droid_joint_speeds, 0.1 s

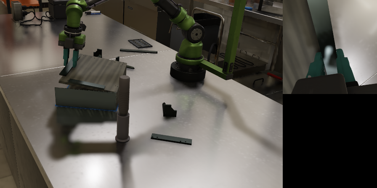R joints 18 46 19 65 -40 78 -74, 555 -87 118, 9 -7 -99, 80 -59 11, 25. Camera 977 1098 604, -49 -75 -44, -85 52 5

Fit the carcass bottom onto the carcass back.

[-0.03, 0.14, -0.02, -0.21, -0.03, 0.25, -0.14, 1.00]
